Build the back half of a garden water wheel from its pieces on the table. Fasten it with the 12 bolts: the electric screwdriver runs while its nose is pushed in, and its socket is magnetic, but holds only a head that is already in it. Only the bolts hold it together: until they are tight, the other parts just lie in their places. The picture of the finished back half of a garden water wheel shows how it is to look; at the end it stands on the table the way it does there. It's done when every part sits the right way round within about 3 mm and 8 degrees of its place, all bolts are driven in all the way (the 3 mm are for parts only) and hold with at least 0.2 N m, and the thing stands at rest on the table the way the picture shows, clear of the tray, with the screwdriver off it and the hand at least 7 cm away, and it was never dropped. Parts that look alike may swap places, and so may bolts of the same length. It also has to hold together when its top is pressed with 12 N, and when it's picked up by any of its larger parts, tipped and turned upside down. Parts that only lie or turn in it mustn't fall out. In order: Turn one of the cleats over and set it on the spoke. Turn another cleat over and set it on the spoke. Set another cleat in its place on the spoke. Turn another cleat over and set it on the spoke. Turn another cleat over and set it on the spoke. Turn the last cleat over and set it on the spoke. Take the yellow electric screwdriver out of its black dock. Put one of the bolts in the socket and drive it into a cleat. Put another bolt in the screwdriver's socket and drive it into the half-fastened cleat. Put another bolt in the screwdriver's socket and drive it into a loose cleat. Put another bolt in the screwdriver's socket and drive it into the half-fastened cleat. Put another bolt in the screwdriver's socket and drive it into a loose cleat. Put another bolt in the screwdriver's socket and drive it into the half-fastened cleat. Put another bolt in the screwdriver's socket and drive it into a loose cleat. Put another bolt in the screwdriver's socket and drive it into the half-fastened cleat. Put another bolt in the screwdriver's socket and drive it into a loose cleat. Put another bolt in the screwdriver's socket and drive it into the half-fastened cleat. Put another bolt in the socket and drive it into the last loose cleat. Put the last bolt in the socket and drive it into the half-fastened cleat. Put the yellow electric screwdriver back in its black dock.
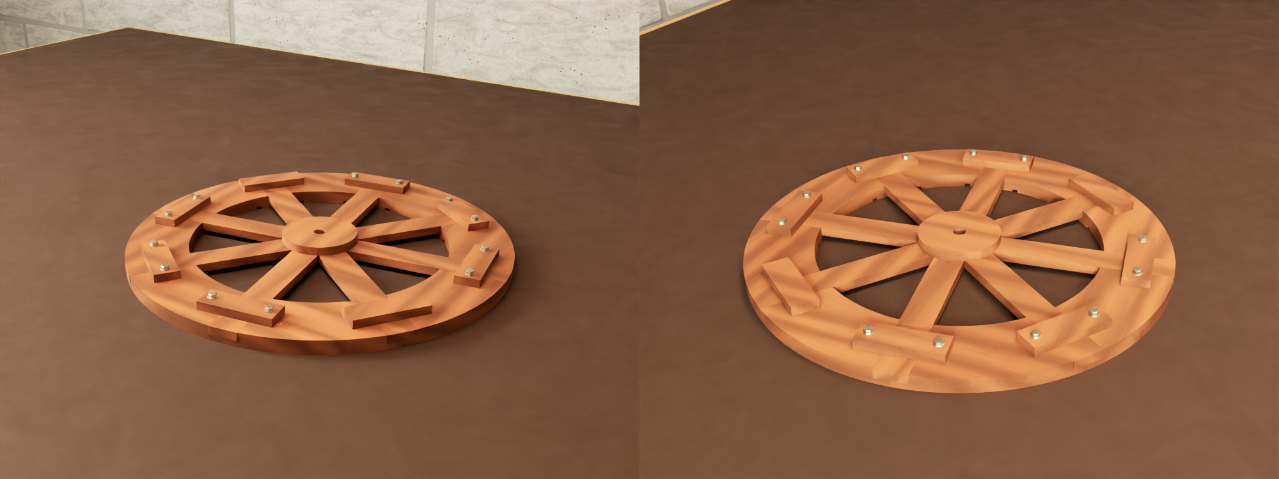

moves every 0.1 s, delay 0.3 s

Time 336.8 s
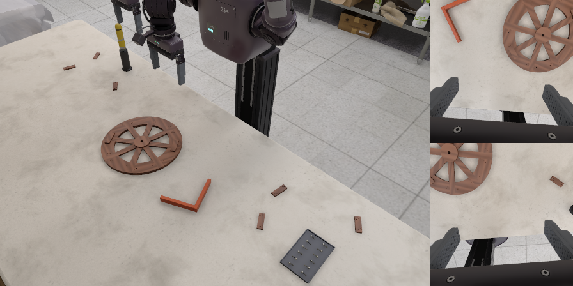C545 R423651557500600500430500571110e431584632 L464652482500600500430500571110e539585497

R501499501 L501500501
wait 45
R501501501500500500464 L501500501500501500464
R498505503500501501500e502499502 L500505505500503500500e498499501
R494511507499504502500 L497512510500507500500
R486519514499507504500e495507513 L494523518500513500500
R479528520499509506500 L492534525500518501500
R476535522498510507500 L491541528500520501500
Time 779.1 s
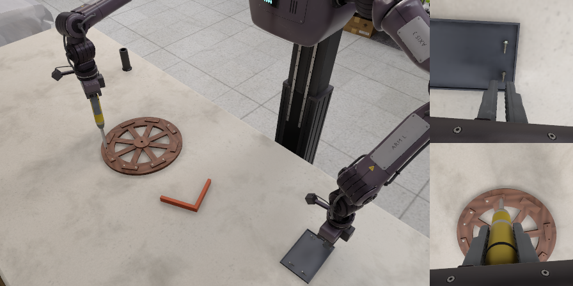C545 R399692489499600492455507589029e445606550 L581739389501600499570500571009e624608404

hold
R501498501
hold
hold
hold
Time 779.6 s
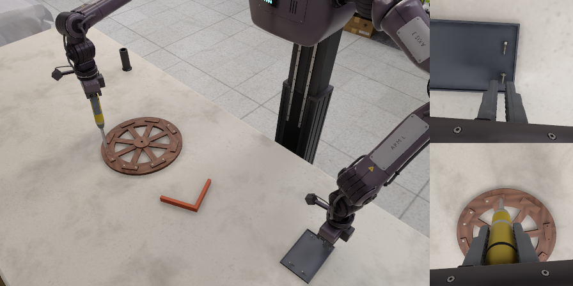C545 R399692489499600492455507589029e445606550 L581739389500600500570500571009e623608404

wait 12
R501499501501500500500
R501501500 L500502501
R501504499501500500500 L499505501
R501505498502500500500 L500506501
R500505498 L501505500
R500503498501500500500 L501504500
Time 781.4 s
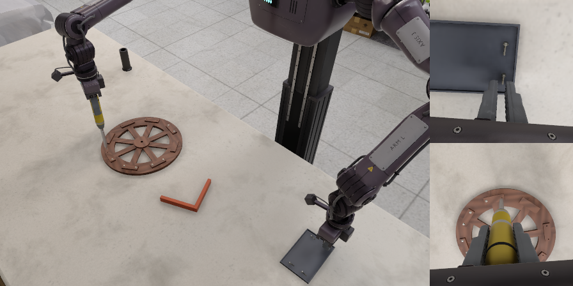C545 R399693489499600493455506589029e446607548 L581740389500600500570500571009e623609404

R501502499502500500500 L501503500500500501500
R501500499502500500500 L501503501
R501499499502500500500 L501502501
R501499499
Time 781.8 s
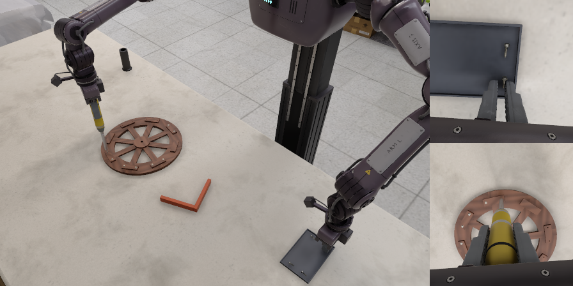C545 R398695487500600496455503589029e446607543 L581742389500600500570500571009e622610404

R501499499501500500500
R501500499502500500500
R501500499502500500500
R501499499
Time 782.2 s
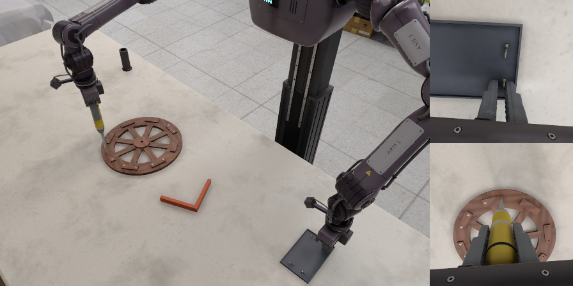C545 R398696486500600499455501589029e446607540 L581743389500600500570500571009e621611404

hold
hold
hold
hold
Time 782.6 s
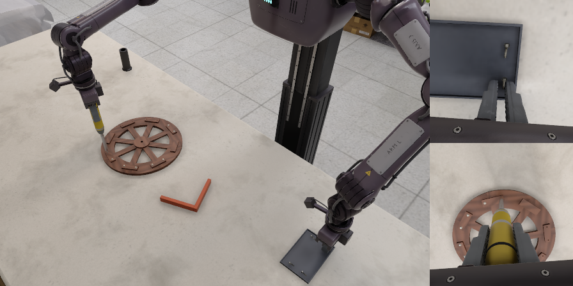C545 R398696486500600501455500589029e447607537 L581743389500600500570500571009e621611404

hold
hold
hold
hold
hold
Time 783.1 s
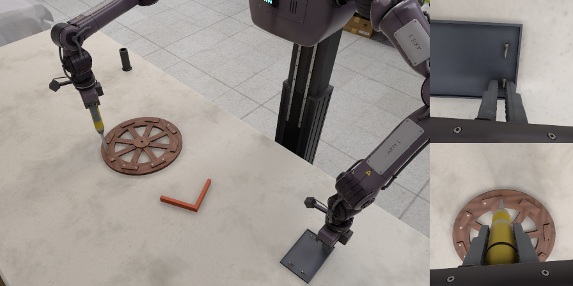C545 R398696486500600501455500589029e447607537 L581743389500600500570500571009e621611404

R501499502 L500500501500500500491
R501501502
R501504502
R501505501
R501504501
R501504501
R501505502
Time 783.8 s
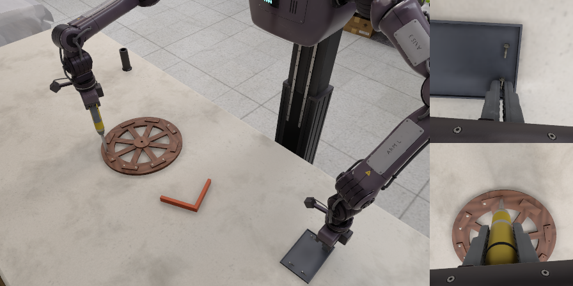C545 R398698486501600500455500589029e447607536 L581743389500600500570500571002e621611404

R501505502
hold
R501504502
hold
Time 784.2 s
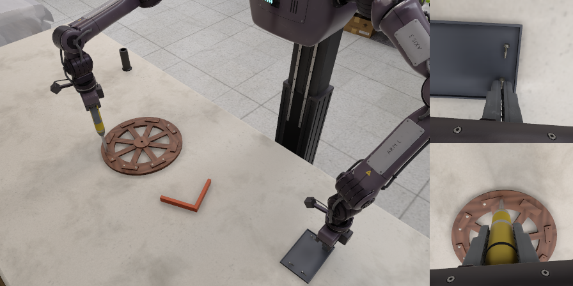C545 R398699486500600500455500589029e448608535 L581743389500600500570500571001e621611404

R501504502
hold
R501504502 L500497500
L500493500
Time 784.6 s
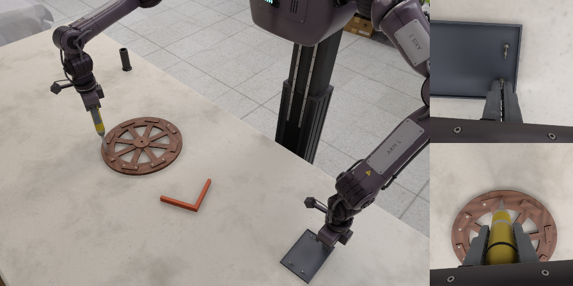C545 R398699486500600500455500589029e448608535 L581743389500600500570500571001e621611404

R501504502 L500488500
L500485501
L500487501e501492498
L500492501
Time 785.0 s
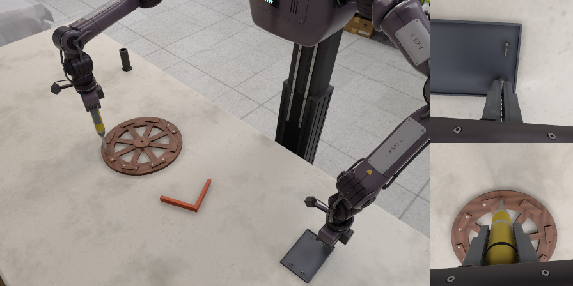C545 R398699486500600501455500589029e448608535 L581740389500600500570500571001e623609404

L500496501
R501504502
L500499500
R501504502
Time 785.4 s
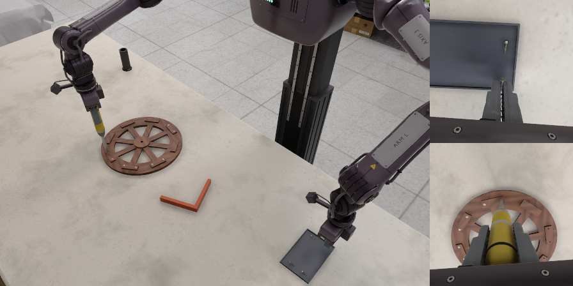C545 R398699486500600500455500589029e448608534 L581737389500600500570500571001e624606404

R501504501
hold
hold
R500504501
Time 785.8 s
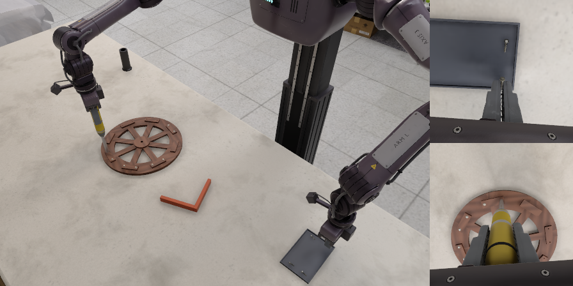C545 R398699485500600501455500589029e448608534 L581737388500600500570500571001e624606404

hold
hold
R501503502
hold
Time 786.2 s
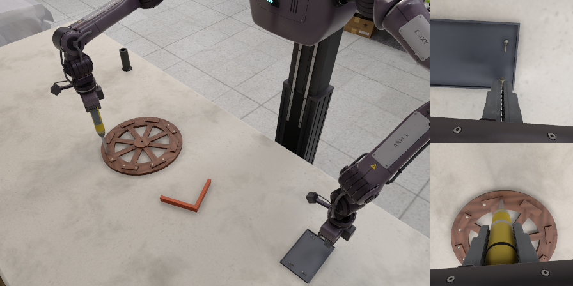C545 R398700485501600501455499589029e448608533 L581737388500600500570500571001e624606404

hold
R500504502
hold
hold
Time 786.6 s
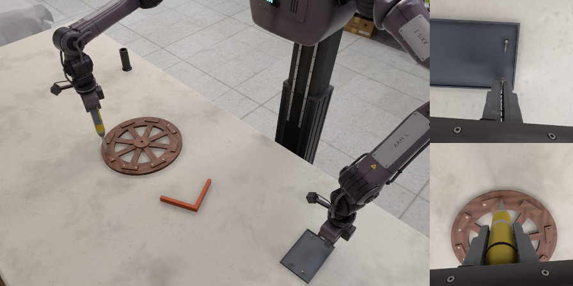C545 R398700485500600501455499589029e448608533 L581737388500600500570500571001e624606404

R501504502
hold
R500504503
hold
